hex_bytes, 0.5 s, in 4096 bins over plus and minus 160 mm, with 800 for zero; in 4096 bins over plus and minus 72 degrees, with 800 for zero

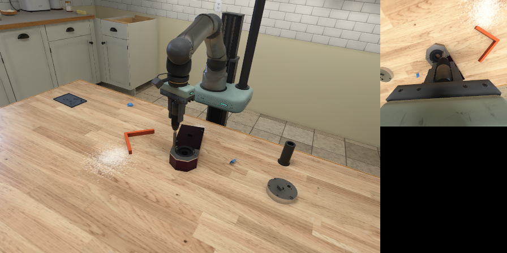R -15 415 721, 0 100 -1, -79 1 61, 30. Base. Camera 617, 4 53 85, 100 -8 0

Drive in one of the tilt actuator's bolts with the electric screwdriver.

7857DB84B800800800FFF800800800
